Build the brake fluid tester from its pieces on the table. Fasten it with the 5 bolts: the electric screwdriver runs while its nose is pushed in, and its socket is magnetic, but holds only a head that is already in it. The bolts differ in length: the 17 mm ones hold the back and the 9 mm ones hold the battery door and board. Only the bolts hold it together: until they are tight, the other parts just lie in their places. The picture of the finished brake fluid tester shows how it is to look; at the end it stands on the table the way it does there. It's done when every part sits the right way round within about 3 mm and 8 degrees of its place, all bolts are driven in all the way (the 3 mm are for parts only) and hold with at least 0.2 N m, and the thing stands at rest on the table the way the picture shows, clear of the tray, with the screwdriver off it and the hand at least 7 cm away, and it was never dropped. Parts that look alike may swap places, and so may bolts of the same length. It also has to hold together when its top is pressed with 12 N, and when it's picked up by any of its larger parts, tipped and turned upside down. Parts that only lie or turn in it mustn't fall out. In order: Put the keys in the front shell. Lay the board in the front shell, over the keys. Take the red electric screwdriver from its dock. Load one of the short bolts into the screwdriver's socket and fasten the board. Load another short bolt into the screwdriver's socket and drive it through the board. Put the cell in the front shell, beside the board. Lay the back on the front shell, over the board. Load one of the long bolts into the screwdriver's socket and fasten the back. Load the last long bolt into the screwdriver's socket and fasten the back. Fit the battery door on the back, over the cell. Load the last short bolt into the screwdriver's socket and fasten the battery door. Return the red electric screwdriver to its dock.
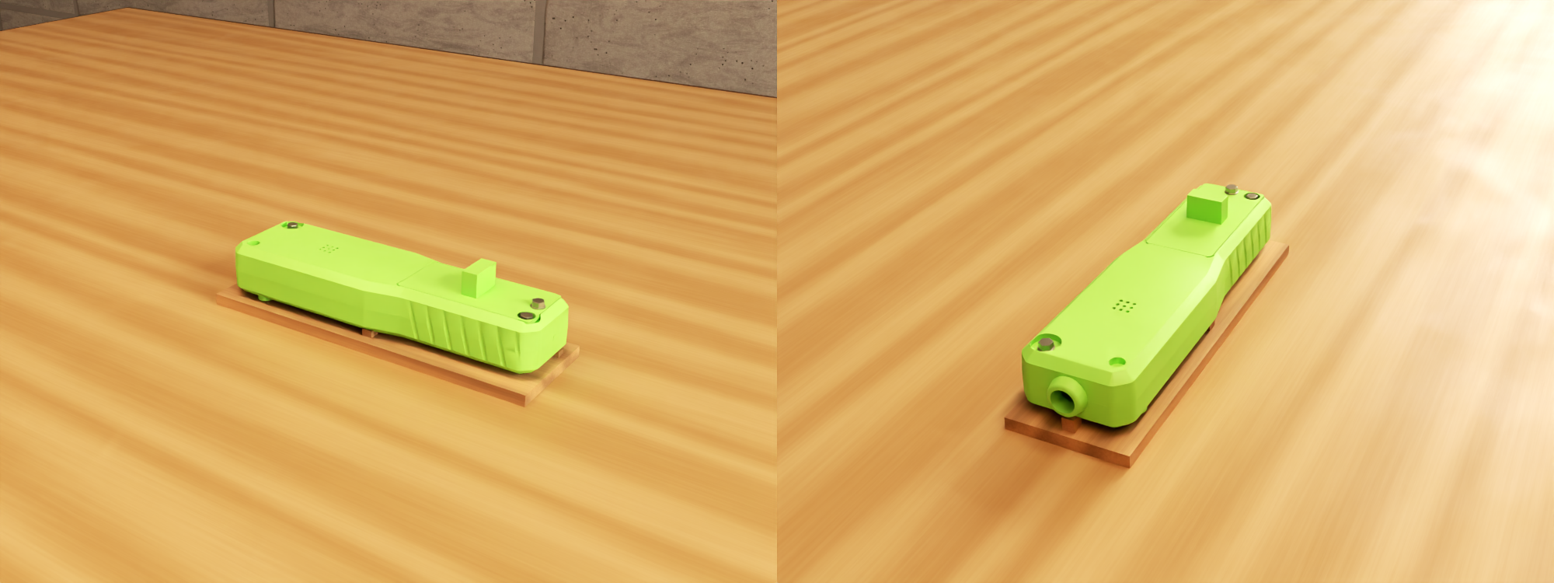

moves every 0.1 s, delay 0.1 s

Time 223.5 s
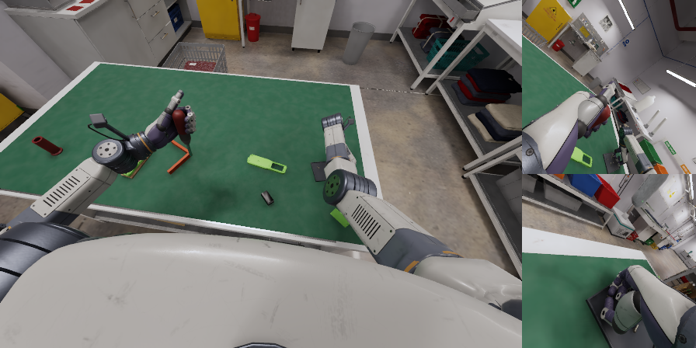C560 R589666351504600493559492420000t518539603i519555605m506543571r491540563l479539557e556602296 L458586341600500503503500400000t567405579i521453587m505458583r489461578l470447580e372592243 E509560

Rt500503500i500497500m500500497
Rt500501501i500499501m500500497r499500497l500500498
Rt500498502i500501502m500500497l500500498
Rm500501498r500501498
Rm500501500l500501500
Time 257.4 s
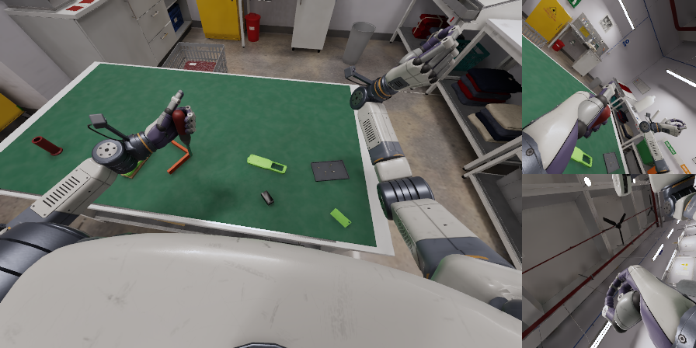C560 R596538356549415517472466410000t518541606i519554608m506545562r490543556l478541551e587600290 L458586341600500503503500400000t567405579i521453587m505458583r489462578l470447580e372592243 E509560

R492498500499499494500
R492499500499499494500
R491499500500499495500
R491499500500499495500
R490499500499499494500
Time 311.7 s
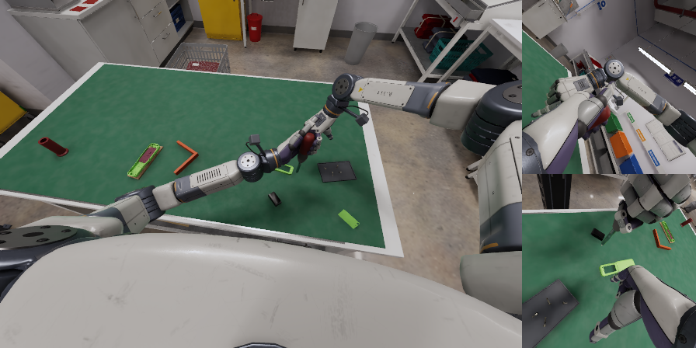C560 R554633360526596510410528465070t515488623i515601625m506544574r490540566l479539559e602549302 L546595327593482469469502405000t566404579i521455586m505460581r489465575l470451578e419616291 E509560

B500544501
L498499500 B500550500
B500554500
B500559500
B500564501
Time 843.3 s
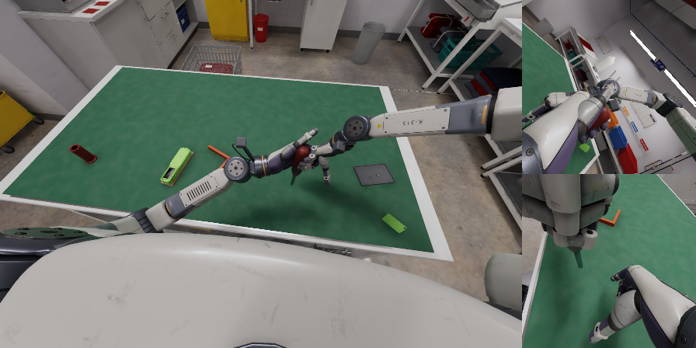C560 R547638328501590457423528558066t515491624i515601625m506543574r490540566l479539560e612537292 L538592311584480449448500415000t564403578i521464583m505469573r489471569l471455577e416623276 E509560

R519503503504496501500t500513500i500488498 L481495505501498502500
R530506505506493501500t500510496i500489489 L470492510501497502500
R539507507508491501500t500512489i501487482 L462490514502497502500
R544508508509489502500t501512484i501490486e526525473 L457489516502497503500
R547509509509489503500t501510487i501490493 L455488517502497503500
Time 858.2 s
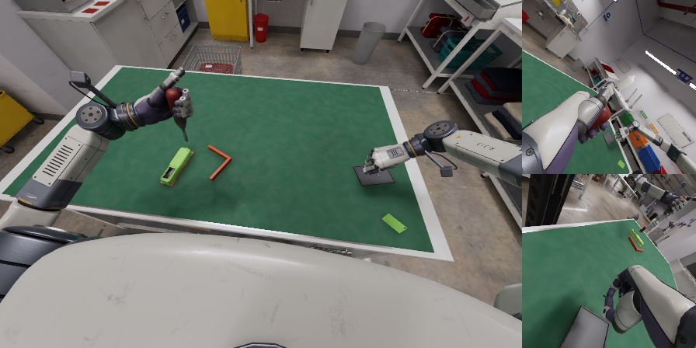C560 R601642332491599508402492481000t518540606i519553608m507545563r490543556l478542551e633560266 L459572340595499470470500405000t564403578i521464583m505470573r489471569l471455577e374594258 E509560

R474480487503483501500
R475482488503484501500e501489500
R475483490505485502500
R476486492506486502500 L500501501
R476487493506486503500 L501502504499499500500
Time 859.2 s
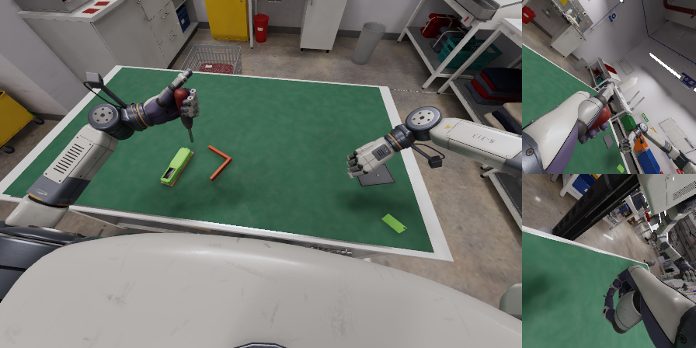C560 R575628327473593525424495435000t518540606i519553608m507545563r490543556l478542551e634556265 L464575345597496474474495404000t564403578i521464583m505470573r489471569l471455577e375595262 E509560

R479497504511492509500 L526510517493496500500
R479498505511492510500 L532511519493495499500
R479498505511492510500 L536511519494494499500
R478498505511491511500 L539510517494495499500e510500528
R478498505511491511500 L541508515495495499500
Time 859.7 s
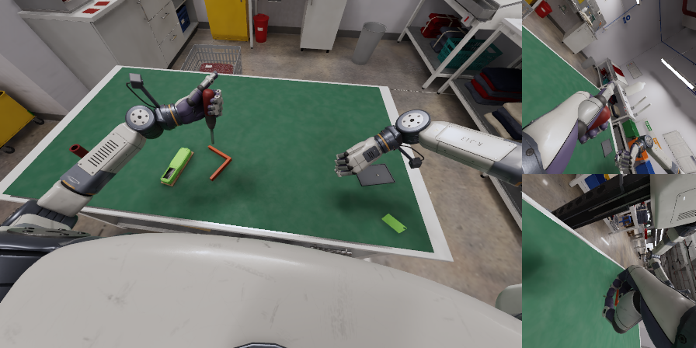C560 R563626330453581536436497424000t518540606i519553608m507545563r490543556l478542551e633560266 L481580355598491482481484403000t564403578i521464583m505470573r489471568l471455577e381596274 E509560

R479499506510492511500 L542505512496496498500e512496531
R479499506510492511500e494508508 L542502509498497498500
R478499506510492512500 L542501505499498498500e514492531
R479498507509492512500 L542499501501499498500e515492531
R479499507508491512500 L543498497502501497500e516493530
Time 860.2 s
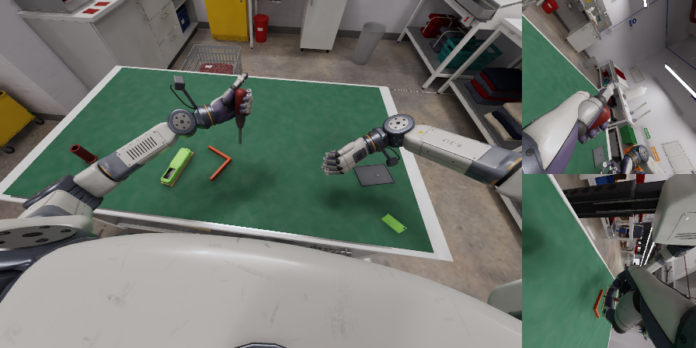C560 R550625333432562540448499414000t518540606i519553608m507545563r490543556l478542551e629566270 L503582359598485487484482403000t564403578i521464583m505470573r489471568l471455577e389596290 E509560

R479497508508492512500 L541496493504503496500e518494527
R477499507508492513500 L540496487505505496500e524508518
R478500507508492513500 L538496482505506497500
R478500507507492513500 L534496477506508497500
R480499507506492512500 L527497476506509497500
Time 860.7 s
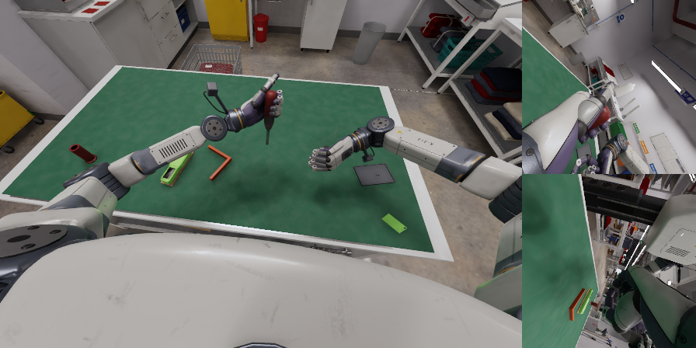C560 R539623337415539536462501408000t518540606i519553608m507545563r490543556l478542551e622574277 L524579351595480476474492404000t564403578i521464583m505470573r489471568l471455577e403602297 E509560

R482499506505493511500 L520500476505510498500
R485499505504494509500 L515500478505510499500
R487499505503495508500 L510502481504509499500m500497493
R489499504503496507500 L507502484503508499500
R492500502502497505500 L504502488502506500500
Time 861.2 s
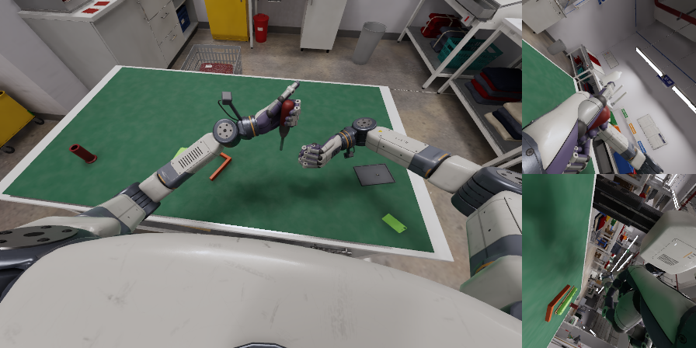C560 R531622340407522528471502404000t518540606i519553608m507545563r490543556l478542551e615581283 L531580340589479459458500409000t564403578i521464583m505470573r489471568l471455577e415615290 E509560

R494499501501498503500 L502501492502504501500
R497500501501499502500 L501501496501502501500
hold
R500500500500500500500 L500500499500501500500
hold
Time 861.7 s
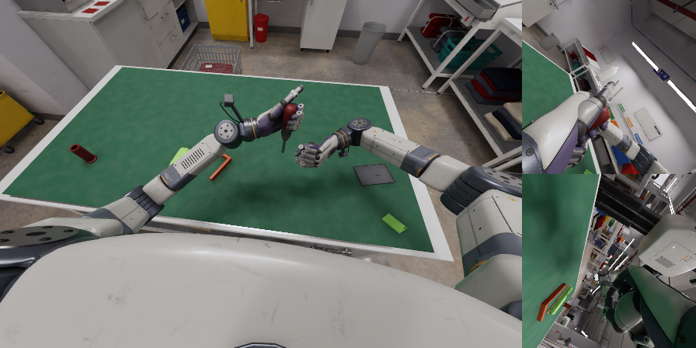C560 R529622340405519527473502404000t518540606i519553608m507545563r490543556l478542551e613582284 L531580338587480455455501411000t564403578i521464583m505470573r489471568l471455577e416616290 E509560

L500499500
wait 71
Rt501506496
hold
hold
hold
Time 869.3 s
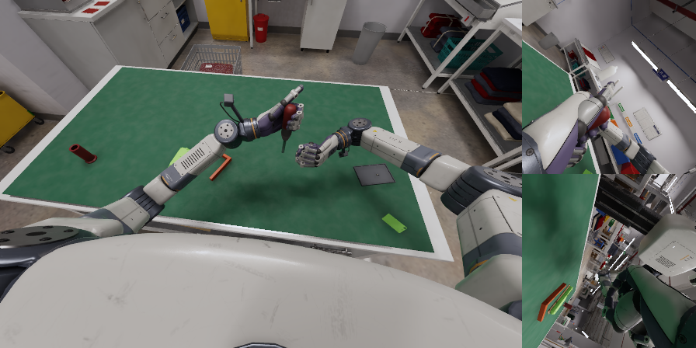C560 R529622340406519527473502404000t518540606i519553607m507545563r490543556l478542551e613582284 L531580338587480455454501411000t564403578i521464583m505470573r489471568l471455577e416616289 E509560

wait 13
R498501500
R495502501
R491504502
R487507503
R484509503
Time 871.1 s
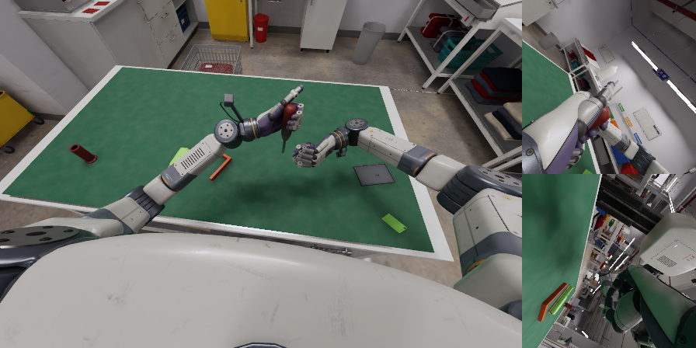C560 R526624341405519527473502404000t518540606i519553607m507545563r490543556l478542551e610583286 L531580338587480455454501411000t564403578i521464583m505470573r489471568l471455577e416616290 E509560

R483509504
R483507505
R484506505
R487504504
R492502502
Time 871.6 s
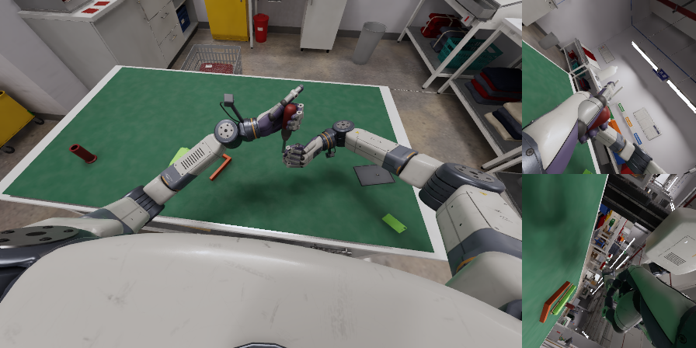C560 R518627343405519527473502404000t518540606i519553607m507545563r490543556l478542551e605586289 L531580338587480455454501411000t564403578i521464583m505470573r489471568l471455577e416616289 E509560

R495500501
hold
hold
hold
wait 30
Ri502493495
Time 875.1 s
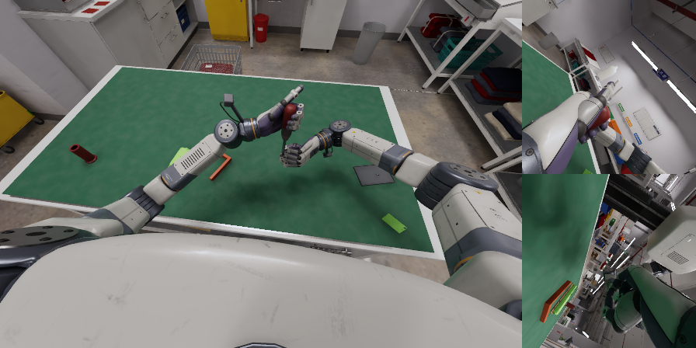C560 R516627344406519527473502404000t518540606i519553607m507545563r490543556l478542551e604586290 L531580338587480455454501411000t564403578i521464583m505470573r489471568l471455577e416616289 E509560

hold
hold
hold
hold
hold
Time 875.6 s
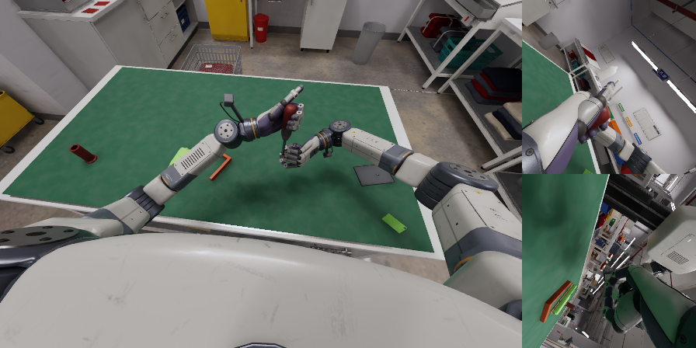C560 R516627344406519527473502404000t518540606i523552607m507545563r490543556l478542551e604586290 L531580338587480455454501411000t564403578i521464583m505470573r489471568l471455577e416616289 E509560

hold
Rt502507496
hold
hold
Ri498493496
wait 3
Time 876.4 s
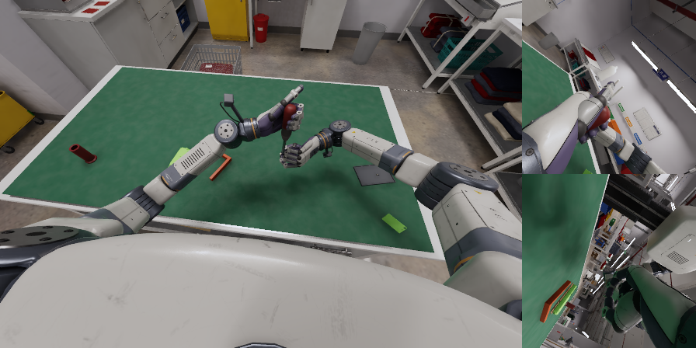C560 R516627344406519527473502404000t518540606i521552607m507545563r490543556l478542551e604586290 L531580338587480455454501411000t564403578i521464583m505470573r489471568l471455577e416616289 E509560

hold
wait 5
Rt503507496
hold
hold
hold
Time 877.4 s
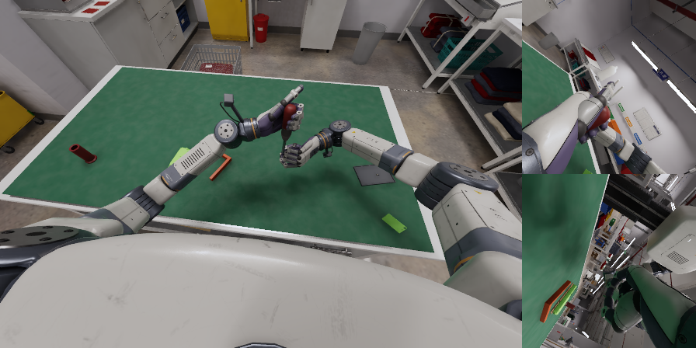C560 R516627344406519527473502404000t519540606i521552607m507545563r490543556l478542551e604586290 L531580338587480455454501411000t564403578i521464583m505470573r489471568l471455577e416616289 E509560

hold
hold
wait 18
Ri500493496
hold
Rt501508496
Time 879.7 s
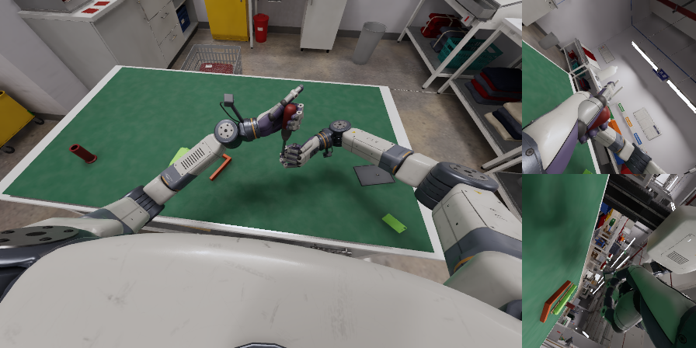C560 R516627344406519527473502404000t520540606i522552607m507545563r490543556l478542551e604586290 L531580338587480455454501411000t564403578i521464583m505470573r489471568l471455577e416616289 E509560

hold
Ri498493495
Rt501508495
hold
Ri501494496
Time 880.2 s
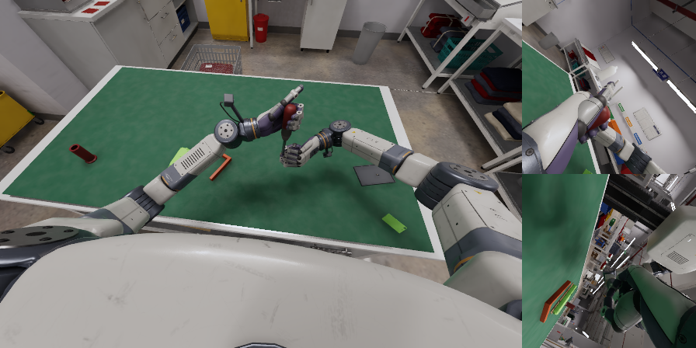C560 R516627344406519527473502404000t520540606i519552608m507545562r490543556l478542551e604586290 L531580338587480455454501411000t564403578i521464583m505470573r489471568l471455577e416616289 E509560

L500500499501501501500
L499500498501504501500
L498499498501508500500
L497499497501513500500
L497500495501516500500
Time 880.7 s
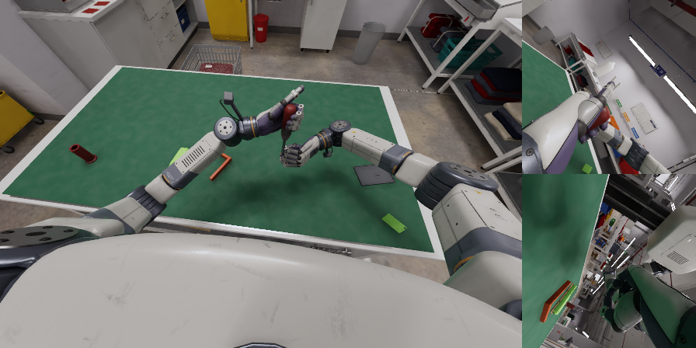C560 R516627344406519527473502404000t520540606i519552607m507545562r490543556l478542551e604586290 L530580336581480446445502417000t564403578i521464583m505470573r489471568l471455577e418616290 E509560

L496500494501516500500
L496499495501513500500
L497498497501510500500
L498499498501506500500
hold
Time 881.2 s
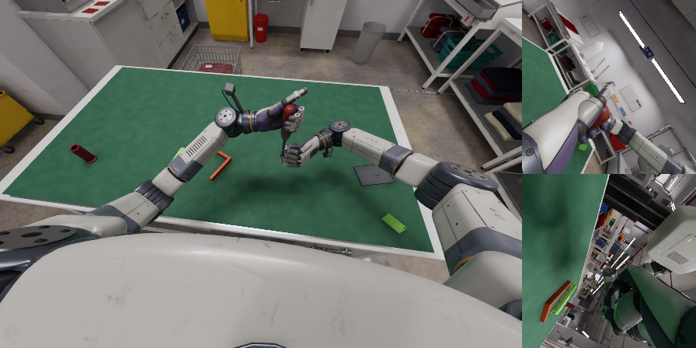C560 R516627344406519527473502404000t520540606i519552607m507545562r490543556l478542551e604586290 L528580334569480430429503429000t564403578i521464583m505470573r489471568l471455577e422616294 E509560

hold
Rt500508495
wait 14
Rt499508495
hold
hold
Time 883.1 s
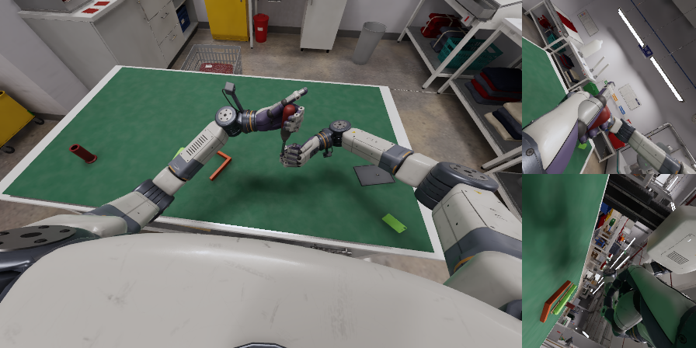C560 R516627344406519527473502404000t519540606i519552608m507545562r490543556l478542551e604586290 L528580334568480430429503430000t564403578i521464583m505470573r489471568l471455577e422615294 E509560

hold
hold
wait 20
Rt499508495
hold
hold
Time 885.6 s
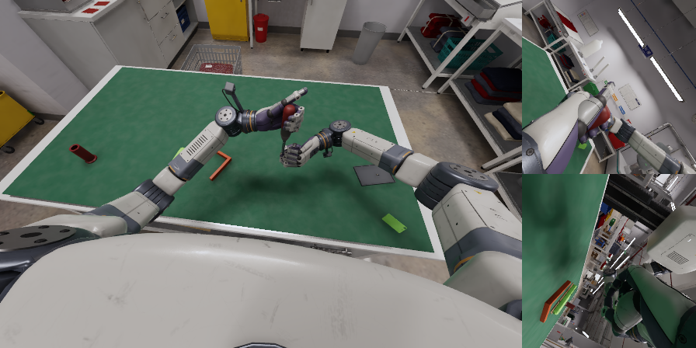C560 R516627344406519527473502404000t518540606i519553608m507545562r490543556l478542551e604586290 L528580334568480430429503430000t564403578i521464583m505470573r489471568l471455577e422615294 E509560

hold
hold
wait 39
R501500500
R502499501499501500500
R503498501498501499500
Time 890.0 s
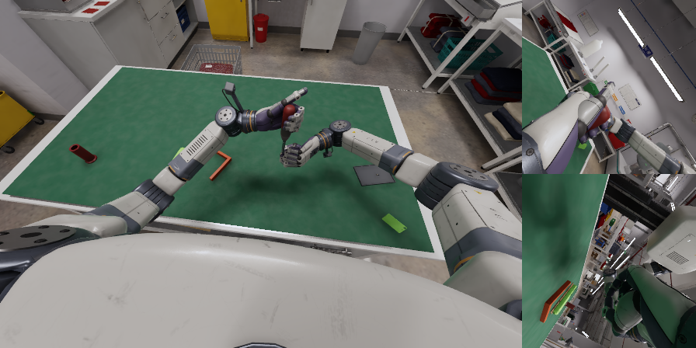C560 R516628344406519527473502404000t518540606i519553608m507545562r490543556l478542551e604586290 L528580334568480430429503430000t564403578i521464583m505470573r489471568l471455577e422615294 E509560

R503497500
R502497500499501499500e502494501
hold
R500498501
R500499500
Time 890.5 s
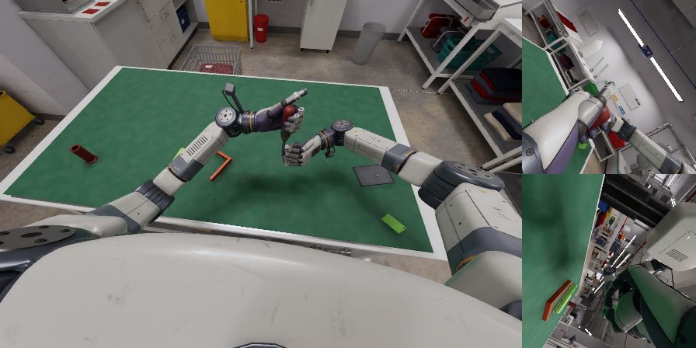C560 R518627344406521528472500404000t518540606i519553608m507545562r490543556l478542551e605585290 L528581334568480430429503430000t564403578i521464583m505470573r489471568l471455577e422616294 E509560

R500498500
R500498499
hold
hold
hold
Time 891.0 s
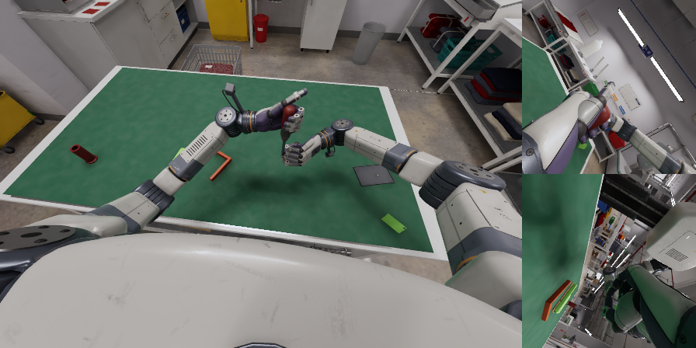C560 R518626344406521528472500404000t517540606i519553608m507545562r490543556l478542551e605585290 L528581334568480430429503430000t564403578i521464583m505470573r489471568l471455577e422615294 E509560

hold
hold
hold
R500500500
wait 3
R500499499
hold
hold
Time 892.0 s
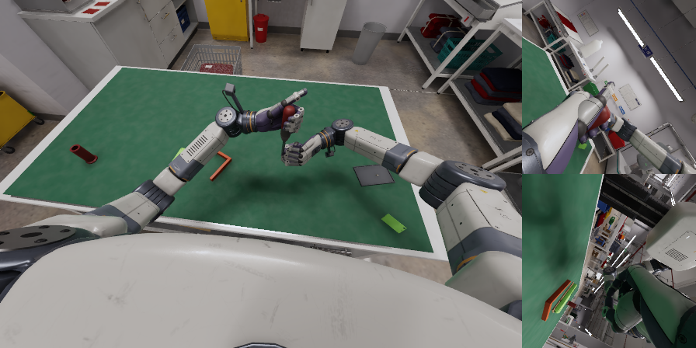C560 R518626344406521528471500404000t517540606i519553608m507545562r490543556l478542551e605585289 L528581334568480430429503430000t564403578i521464583m505470573r489471568l471455577e423616294 E509560

hold
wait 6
R500501499
R500502499
hold
hold
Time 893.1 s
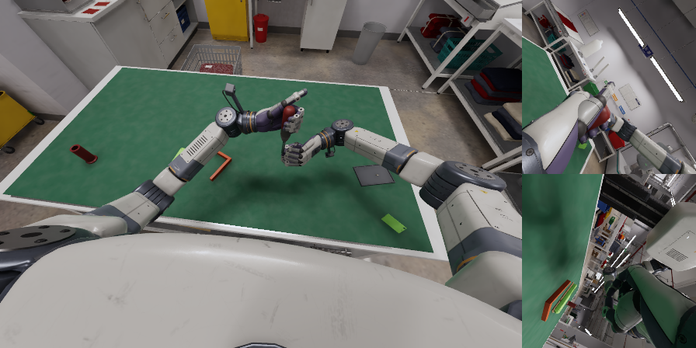C560 R518627344406521528472500404000t517540606i519553608m507545562r490543556l478542551e605585289 L528581334568480430429503430000t564403578i521464583m504470573r489471568l471455577e422616294 E509560

hold
hold
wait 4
R499501500
hold
Rt502507496
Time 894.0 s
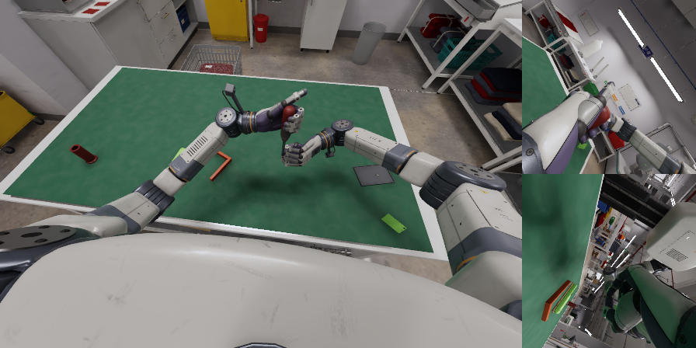C560 R517627344406521528472500404000t517540606i519553608m507545562r490543556l478542551e605585289 L528581334568480430429503430000t564403578i521464583m504470573r489471568l471455577e422616294 E509560

Lr500499495
hold
hold
Lm501497493
hold
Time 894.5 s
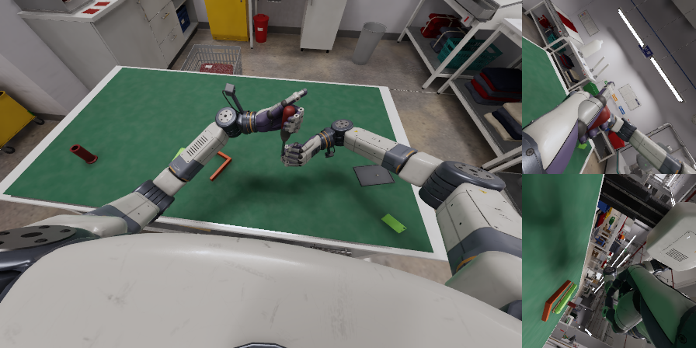C560 R517627344406521528472500404000t517540606i519553608m507545562r490543556l478542551e605585289 L528581334568480430429503430000t564403578i521464582m505470572r489471568l471456577e422616294 E509560

hold
hold
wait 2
Lm500497493
hold
hold
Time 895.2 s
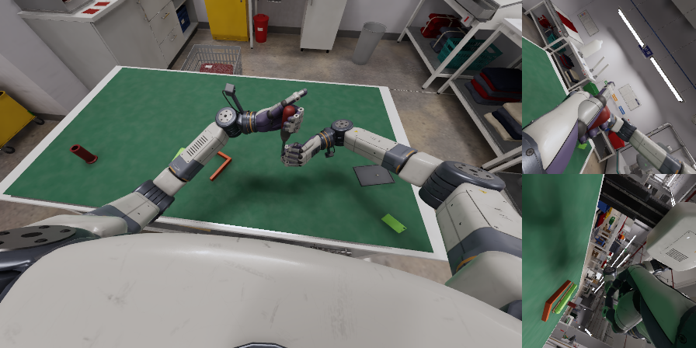C560 R517627344406521528472500404000t517540606i519553608m507545562r490543556l478542551e605585289 L528581334568480430429503430000t564403578i521464582m505470572r489471568l471456577e423616294 E509560

hold
hold
hold
hold
hold
hold
hold
hold
hold
hold
hold
Ll500501498
hold
hold
hold
hold
hold
Rt502507496
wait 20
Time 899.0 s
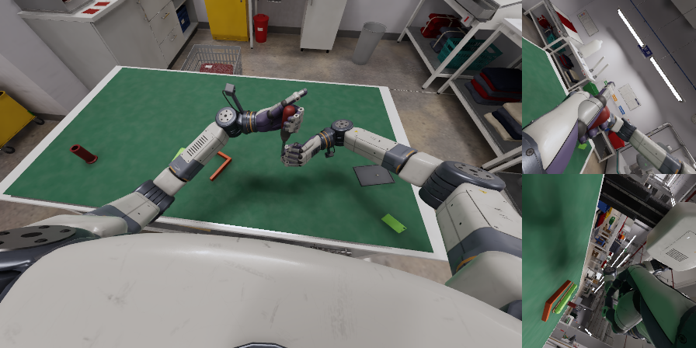C560 R517627344406521528472500404000t518540606i519553608m507545562r490543556l478542551e605585289 L528581334568480430429503430000t564403579i521464582m505470572r489471568l471456576e423616294 E509560

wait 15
Rt502507496
hold
hold
hold
hold
hold
hold
R500499500
hold
Rt501505497i501495497
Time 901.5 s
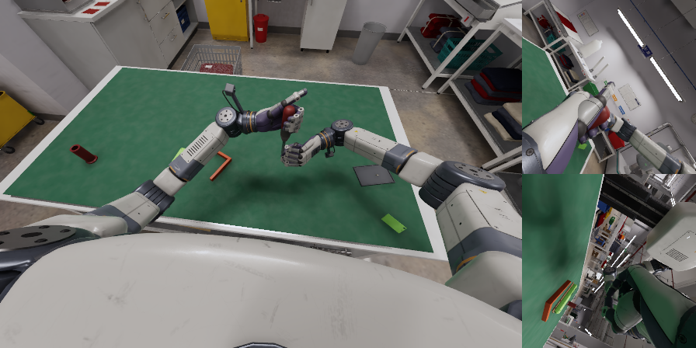C560 R517627344406521528472500404000t518540606i519553608m507545562r490543556l478542551e605585289 L528581334568480430429503430000t564403579i521464582m505470572r489471568l471456576e423616294 E509560

R500499500t500502499i500498499
Rt500499500i500501500
Rt500497500i500503500 L500500500500500501500
R500499500t500496500i500504500
Rt500498500i499504500m500500501r500500501
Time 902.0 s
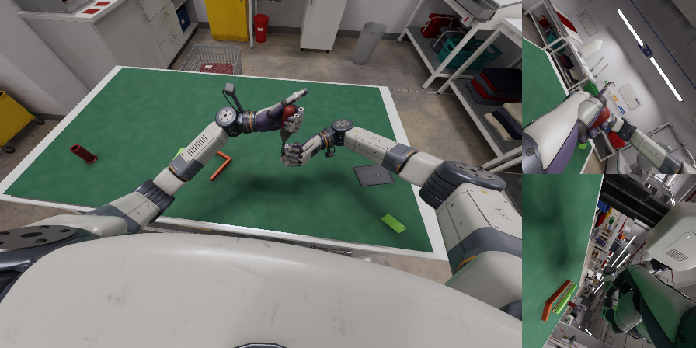C560 R517626344406521528471500404000t518538606i519555608m507545562r490543556l478542551e605585289 L528581334568480430429503430000t564403579i521464582m505470572r489471568l471456576e423616294 E509560

Rt500499500m500499505r500498504l500500503
Rm500499506r500499503l501498505
Rt500497501i500502500m499500506r500497504l501497504
Rm499501504r500498504l500498504
Rt500496500i500503500m500501503l500499503
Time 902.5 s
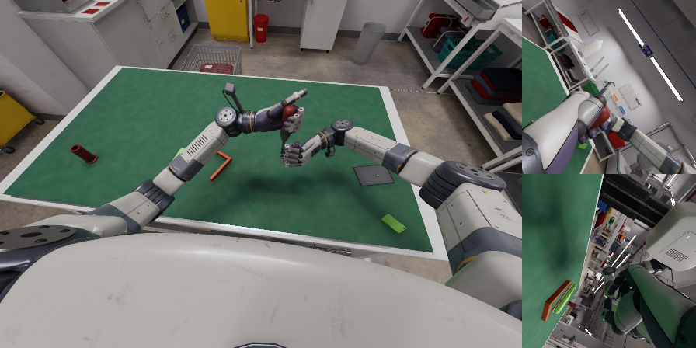C560 R517626344406521528472500404001t518535606i518559608m506544569r490540561l479540556e605585289 L528581334568480430429503430000t564403579i521464582m505470572r489471568l471456576e422615294 E509560

Rm500500502r500500502
Rm500500502r500500502l500500502
hold
Rm500500501
R502500499m500499501r500501501
R505499499
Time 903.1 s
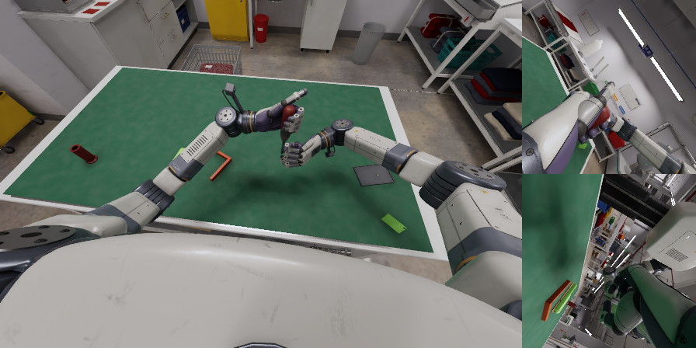C560 R518626344406521528472500404006t518532606i518562608m506544573r490540565l479539560e605585289 L528581334568480430429503430000t564403579i521464582m505470572r489471568l471456576e422615294 E509560

R511498497m500499501
R518496495m500500501
R526494492m500500501 L501499499
R532492491t499494501i499506500
R531492489500501499500t498484502i497518501
